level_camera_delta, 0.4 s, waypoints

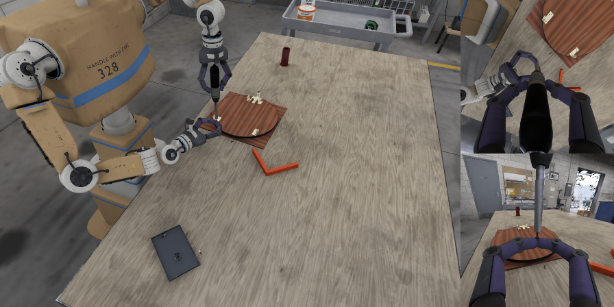R -42 701 853, 69 -1 72, 72 0 -69, 0, tips 0 -7 130, 0 6 131. L -45 553 851, 3 100 -7, 94 0 35, 23, tips 0 19 145, 0 -20 146. Base. Camera 824, 1 71 70, 100 -1 0

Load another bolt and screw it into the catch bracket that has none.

R498514504500513501500t500508494i500487491 L499501500500480500485t500476489i500535482
